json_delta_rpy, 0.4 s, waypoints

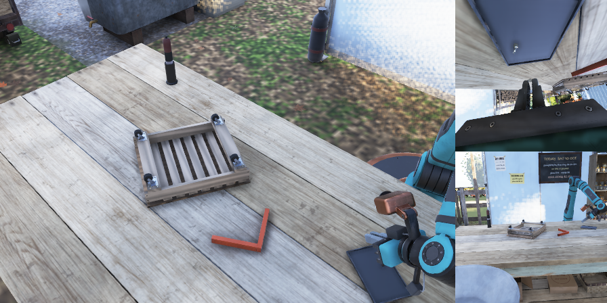R 603 2 60, -28 -72 -64, 93 -36 0, 6. Base. Camera 1258 153 889, -52 -52 -68, -69 72 -1

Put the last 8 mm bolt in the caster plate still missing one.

{"arm": {"position": {"x": -21.9, "y": -87.6, "z": 119.8}, "rotation": {"roll": 11.2, "pitch": -5.7, "yaw": -1.7}, "grip": 0.00}, "base": {"forward": 0.0, "left": 0.2, "turn_left": 0.0}}
